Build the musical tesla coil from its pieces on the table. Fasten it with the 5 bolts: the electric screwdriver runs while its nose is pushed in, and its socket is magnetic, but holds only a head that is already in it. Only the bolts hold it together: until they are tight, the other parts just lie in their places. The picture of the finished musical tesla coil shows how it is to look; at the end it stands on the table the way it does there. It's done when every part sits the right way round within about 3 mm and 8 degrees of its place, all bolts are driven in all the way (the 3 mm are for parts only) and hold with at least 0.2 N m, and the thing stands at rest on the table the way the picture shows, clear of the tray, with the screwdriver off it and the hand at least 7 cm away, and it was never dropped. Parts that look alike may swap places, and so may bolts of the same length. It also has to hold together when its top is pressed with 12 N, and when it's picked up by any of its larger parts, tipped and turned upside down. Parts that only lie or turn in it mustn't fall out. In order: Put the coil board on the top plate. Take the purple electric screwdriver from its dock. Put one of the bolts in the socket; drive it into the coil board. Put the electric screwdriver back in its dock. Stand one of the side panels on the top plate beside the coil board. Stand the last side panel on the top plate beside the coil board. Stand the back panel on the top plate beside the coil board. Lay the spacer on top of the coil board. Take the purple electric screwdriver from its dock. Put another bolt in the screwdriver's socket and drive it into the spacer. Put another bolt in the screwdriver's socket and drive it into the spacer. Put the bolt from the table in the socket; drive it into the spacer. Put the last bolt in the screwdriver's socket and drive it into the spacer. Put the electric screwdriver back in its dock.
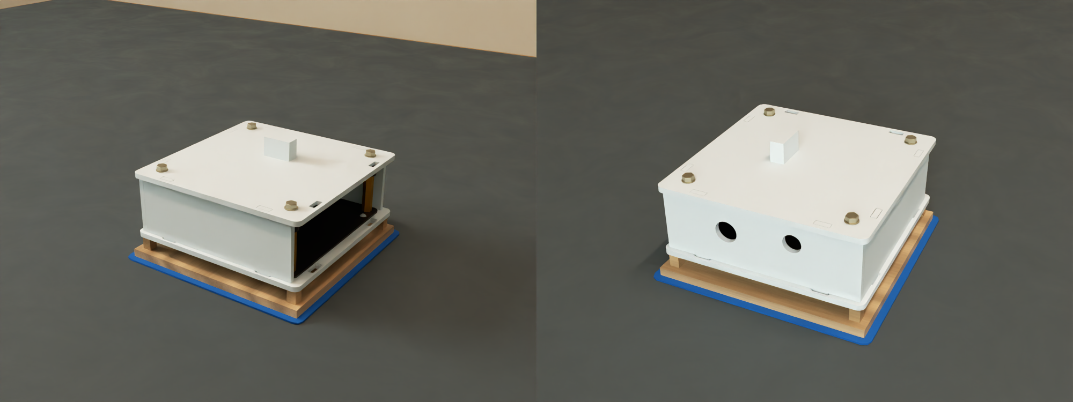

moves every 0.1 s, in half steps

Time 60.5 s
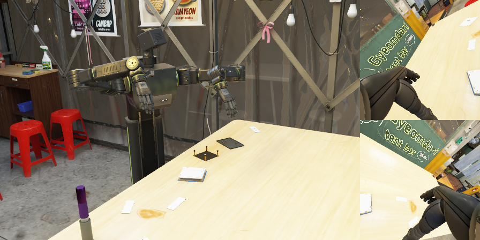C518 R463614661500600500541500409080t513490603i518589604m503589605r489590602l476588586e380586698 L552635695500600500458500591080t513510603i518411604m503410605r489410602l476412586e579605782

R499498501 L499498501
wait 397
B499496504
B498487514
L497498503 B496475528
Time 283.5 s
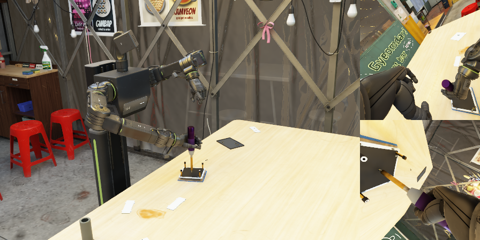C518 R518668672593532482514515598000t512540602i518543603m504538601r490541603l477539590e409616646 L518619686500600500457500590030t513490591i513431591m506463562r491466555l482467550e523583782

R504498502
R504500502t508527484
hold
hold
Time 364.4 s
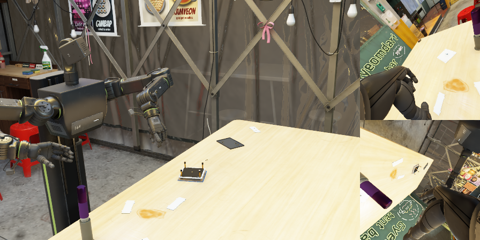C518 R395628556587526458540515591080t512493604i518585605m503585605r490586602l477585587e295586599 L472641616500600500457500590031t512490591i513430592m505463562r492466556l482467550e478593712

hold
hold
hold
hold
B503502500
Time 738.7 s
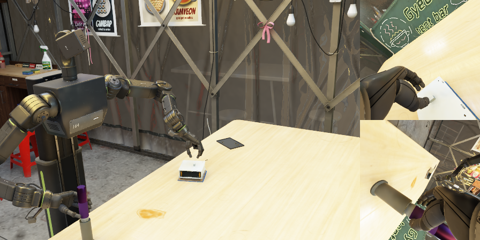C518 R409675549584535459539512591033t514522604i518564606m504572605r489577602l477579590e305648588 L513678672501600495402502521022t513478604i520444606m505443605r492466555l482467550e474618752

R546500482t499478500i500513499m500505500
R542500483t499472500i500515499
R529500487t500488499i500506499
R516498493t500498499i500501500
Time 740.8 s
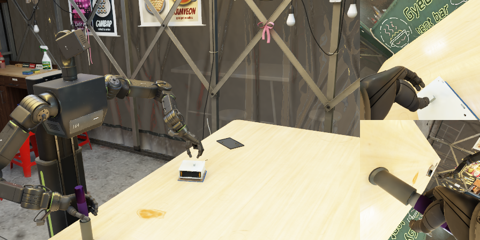C518 R417675545584535459539512591031t513517604i518561605m504560605r490560602l477561592e312650583 L513678672501600495402502521022t513478604i520444606m505443605r492466555l482467550e474618752

Rt500504500i500495500m500495500r500495500l500495500
Rt500504500i500495500m500495500r500495500l500495500
Rt500504500i500495500m500495500r500495500l500495500
Rt499504500i500495500m500495500r500495500l500495500
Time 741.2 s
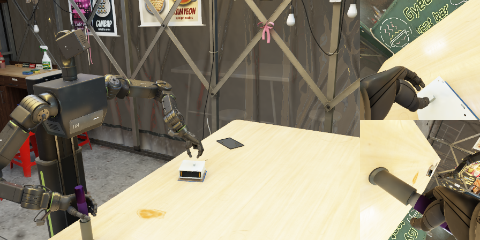C518 R417675545584535459539512591021t513521604i518555605m504554605r490554602l477555592e312650583 L513678672501600495402502521022t513478604i520444606m505443605r492466555l482467550e474618752

Rt499504500i500495500m500495500r500495500l500495500
Rt500505500i500495500m500495500r500495500l500495500
Rt500505500i500495500m500495500r500495500l500495500
Rt500505500i500494500m500495500r500495500l500495500
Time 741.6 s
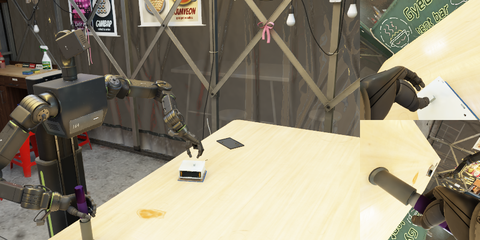C518 R417675545584535459539512591009t513527605i518549606m504548605r490548602l477549592e312650583 L513678672501600495402502521022t513478604i520444606m505443605r492466555l482467550e474618752

Rt500505500i500494500m500495500r500495500l500495500
Rt500505500i500499500m500495500r500495500l500496500
Rt500503499i500496499m500499500r500495500l500495500
Rt502519492i499487494m500497497
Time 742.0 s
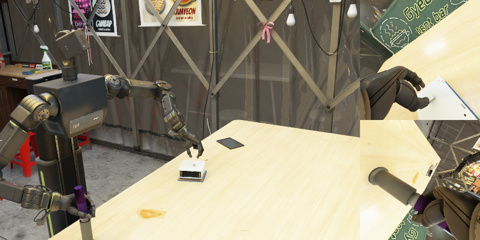C518 R417675545584535459539512591004t512529605i518548606m504544605r489542602l476543592e312650583 L513678672501600495402502521022t513478604i520444606m505443605r492466555l482467550e474618752

Rt505532482i498479490m500493495
Rt506536476i498477487m500491494
Rt505531481i498480489
Rt504527484m501496498
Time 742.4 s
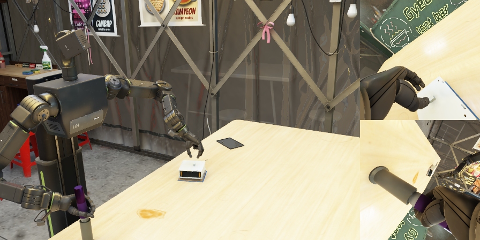C518 R418675545584535459539512591000t513539600i518543604m503538601r490541602l476542592e312650582 L513678672501600495402502521022t513478604i520444606m505443605r492466555l482467550e474618752

Rt505526484i498479488m501498499l501500500
Ri498480489
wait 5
Ri498479488
R496496504t505526484
R496488504
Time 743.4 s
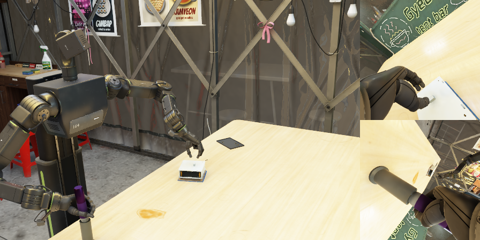C518 R418675545584535459539512591000t513538601i518543604m503538601r490541602l477542592e312650582 L513678672501600495402502521022t513478604i520444606m505443605r492466555l482467550e474618753

R496474504
R496454507
R497436506t504526485
R500426503l501499499
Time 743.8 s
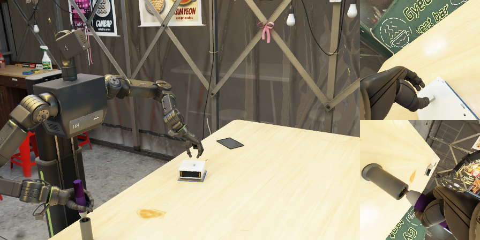C518 R417668546584535459539512591000t513538600i518543604m503538601r490541602l477542592e310647581 L512678672501600495402502521022t513478604i520444606m505443605r492466555l482467550e474618753

R500418500
R500416500l501499499
R499416501
R497420503
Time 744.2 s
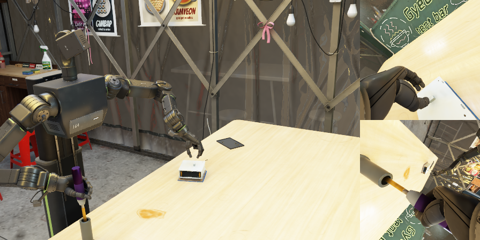C518 R417655545584535459539512591000t513538600i518543604m503538601r490541602l478540591e308642577 L513678672501600495402502521022t513478604i520444606m505443605r492466555l482467550e474618752

R497432503t504525485
R497448503
R500464503
hold
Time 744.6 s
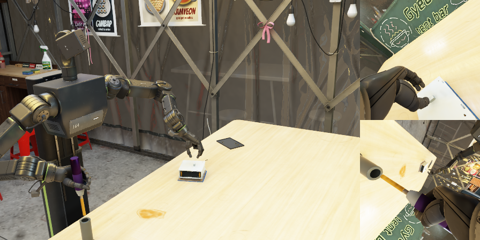C518 R417647545584535459539512591000t513538600i518543604m503538601r490541602l478540591e307638574 L513678672501600495402502521022t513478604i520444606m505443605r492466555l482467550e474618752

Rt504525486l499500500
hold
hold
Rl501499500
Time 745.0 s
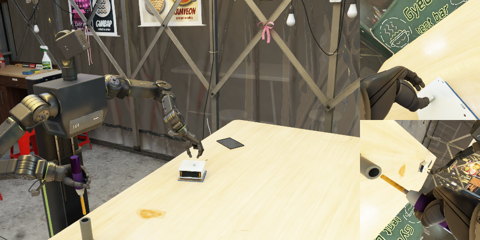C518 R417646545584535459539512591000t513538601i518543604m503538601r490541602l476540591e307637574 L513678672501600495402502521022t513478604i520444606m505443605r492466555l482467550e474618752

hold
Ri498478488
Rl501500500
Rt504525486i498478487
Rt504524486
hold
hold
hold
Rt504524487l500499500
hold
hold
Rl501500500
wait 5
Rt504524487
Rl500499499
hold
hold
hold
hold
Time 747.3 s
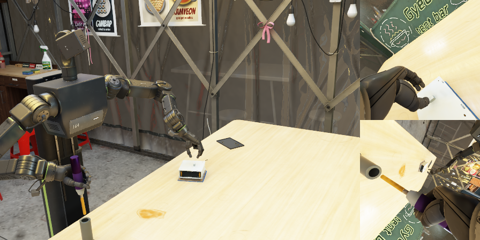C518 R417647545584535459539512591000t513537601i517542604m503538601r490541602l477539590e307637574 L513678672501600495402502521022t513478604i520444606m505443605r492466555l482467550e474618752

hold
Rt504523488
hold
hold
Rt504524487m501497498r500499500l500499500
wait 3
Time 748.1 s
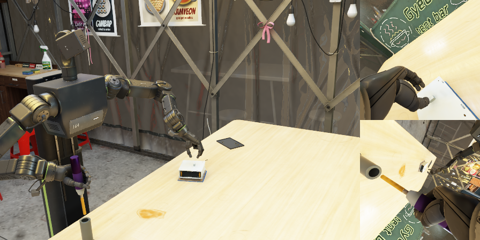C518 R417647545584535459539512591000t513537601i518542604m505538601r490540602l477539590e307637574 L513678672501600495402502521022t513478604i520444606m505443605r492466555l482467550e474618752

hold
hold
hold
hold
hold
hold
hold
hold
Ri498478487
hold
hold
hold
hold
hold
hold
Rl501499499
hold
hold
Rl500499500
hold
hold
hold
hold
Rl499500500
hold
hold
Rl500499500
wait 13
R497488503
R496476501
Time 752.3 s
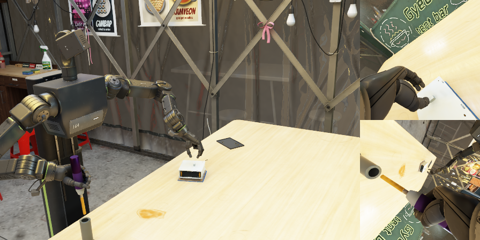C518 R417646545584535459539512591000t513537601i518542604m505538601r490540602l478538590e307637574 L513678672501600495402502521022t513478604i520444606m505443605r492466555l482467550e474618752

R497460500l499499500
R497448500
R499448501
R497456503
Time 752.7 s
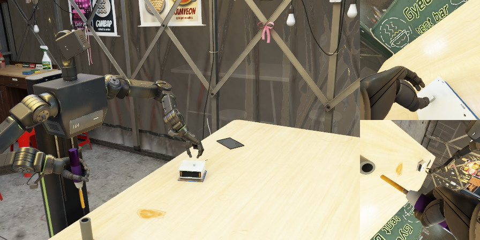C518 R417639545584535459539512591000t513537601i518542604m505538601r490540602l477539591e307635572 L513678672501600495402502521022t513478604i520444606m505443605r492466555l482467550e474618752

R497472503
hold
hold
hold
Rt503524487
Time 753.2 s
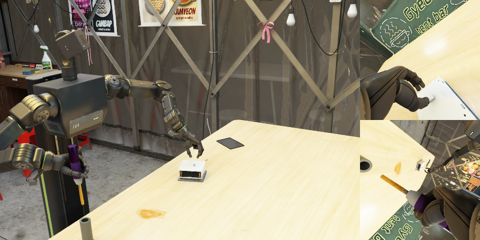C518 R417637545584535459539512591000t513537601i518542604m505538601r490540602l477539591e307634571 L513678672501600495402502521022t513478604i520444606m505443605r492466555l482467550e474618752

hold
Rl500499499
B499504500
B498511500
Rl500498500 B497520501
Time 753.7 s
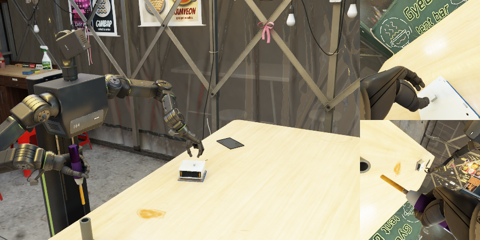C518 R418637547584535460539511591000t513537601i518542604m505538601r490540602l478538590e308634573 L513678674501600495402502521022t513478604i520444606m505443605r492466555l482467550e475618754

B495530501
B493539501
R501494507499502501500l499499499 B492546501
B491553501
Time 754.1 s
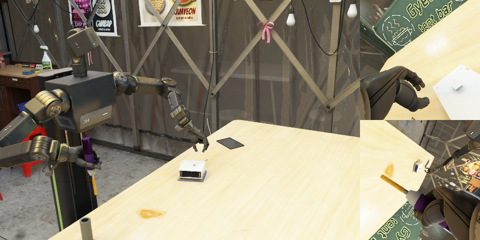C518 R426636564584535459539512591000t513537601i518542604m505538601r490540602l478538590e315633587 L521678692501600495402502520022t513478604i520444606m505443605r492466555l482467550e481617769

B490559501
B490563502
B489566502
B488569502
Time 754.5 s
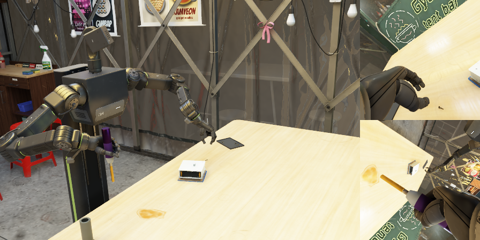C518 R439637590584535459539512591000t513537601i518542604m505538601r490540602l478538590e327633611 L533678718501600495402502520022t513478604i520444606m505443605r492466555l482467550e492618794

B488570502
B489568502
B489566501
B489563501
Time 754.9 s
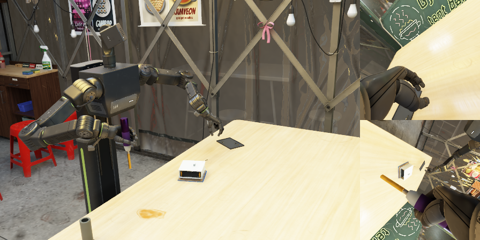C518 R452636617584535460539512591000t513537601i518542604m505538601r490540602l478538590e340633638 L546678745501600495402502519022t513478604i520444606m505443605r492466555l482467550e504618822

B490559501
R496498501 B491552502
B493545501
B494538501
